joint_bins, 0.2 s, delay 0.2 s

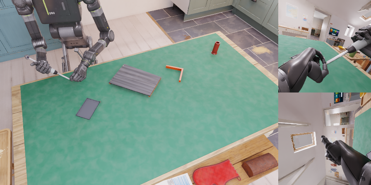R joints 7 -1 -15 94 154 -28 -23, 496 -39 1042, 17 66 73, 98 -20 -5, 0, tips 65 95 80, 22 40 71, 5 38 71, -11 35 68, -28 43 72. L joints 4 17 -23 105 22 -22 51, 490 52 850, 39 -77 -50, -92 -26 -30, 0, tips 20 -41 105, 20 -53 107, 7 -45 63, -10 -43 56, -22 -41 51. Torso joints 309. Base. Camera 1472 370 1826, -64 9 -76, 14 99 1

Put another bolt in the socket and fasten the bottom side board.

128 128 128 128 128 128 128 0 128 128 128 128 128 128 128 128 128 128 128 128 128 128 128 129 128 128 126 129 129 128 0 128 128 128 128 128 128 128 128 128 128 128 128 128 128 128 128 128 128 128
